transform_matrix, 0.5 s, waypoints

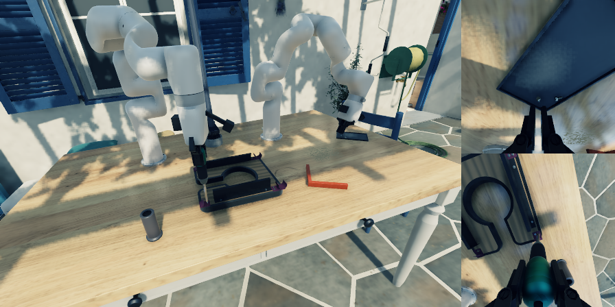R 529 -138 217, 0 0 -100, 94 -34 0, 36. L 229 661 47, 0 -35 -94, 100 -2 0, 8. Camera 1072 -184 487, -86 22 -46, 29 95 -8
right matrix: 0.343 0.939 -0.002 0.529 0.939 -0.343 -0.002 -0.138 -0.002 -0.001 -1.000 0.217; gripper: 0.036
left matrix: 0.020 1.000 -0.004 0.229 0.938 -0.020 -0.347 0.661 -0.347 0.003 -0.938 0.047; gripper: 0.008

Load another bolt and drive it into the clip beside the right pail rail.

right matrix: 0.335 0.942 -0.001 0.528 0.942 -0.335 -0.002 -0.139 -0.002 0.000 -1.000 0.219; gripper: 0.000
left matrix: 0.017 1.000 -0.005 0.228 0.938 -0.017 -0.346 0.659 -0.346 0.001 -0.938 0.043; gripper: 0.009
